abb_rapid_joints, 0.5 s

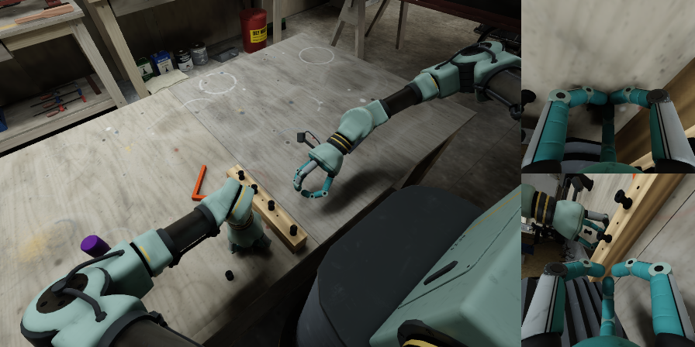R joints 76 49 -108 113 -58 25 -75, 409 -49 92, -1 85 -53, 0 -53 -85, 12, tips 0 -14 132, 12 7 133, -12 7 133. L joints 73 35 -101 114 -135 85 28, 409 117 1, 0 -10 -99, 87 -49 5, 5, tips 0 11 132, 9 -5 132, -9 -5 133. Torso joints 340. Base. Camera 151 245 661, 51 -35 -78, -61 -79 -5
T_ROB_R: MoveAbsJ [76.2,49.3,-108.1,112.5,-57.9,25.0,-75.3], vmax, fine, tool0;
T_ROB_R: g_MoveTo 12.0;
T_ROB_R: Set_thumb [0.0,-13.6,132.4];
T_ROB_R: Set_index [12.1,7.3,132.8];
T_ROB_R: Set_middle [-12.2,7.3,132.7];
T_ROB_L: MoveAbsJ [73.4,35.4,-100.7,113.9,-135.2,84.9,27.6], vmax, fine, tool0;
T_ROB_L: g_MoveTo 5.2;
T_ROB_L: Set_thumb [0.0,11.2,132.4];
T_ROB_L: Set_index [8.8,-5.1,132.0];
T_ROB_L: Set_middle [-9.2,-4.9,132.5];
Set_torso [340.2];
Set_base [0.0,0.0,0.0];

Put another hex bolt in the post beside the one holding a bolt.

T_ROB_R: MoveAbsJ [76.2,49.3,-108.1,112.6,-58.0,25.0,-75.2], vmax, fine, tool0;
T_ROB_R: Set_thumb [0.0,-13.7,132.4];
T_ROB_R: Set_index [12.2,7.4,132.8];
T_ROB_R: Set_middle [-12.3,7.4,132.7];
T_ROB_L: MoveAbsJ [73.8,37.7,-100.5,112.1,-133.3,83.6,23.8], vmax, fine, tool0;
T_ROB_L: g_MoveTo 0.0;
T_ROB_L: Set_thumb [0.0,8.3,131.2];
T_ROB_L: Set_index [7.6,-3.2,130.9];
T_ROB_L: Set_middle [-6.2,-3.1,130.6];
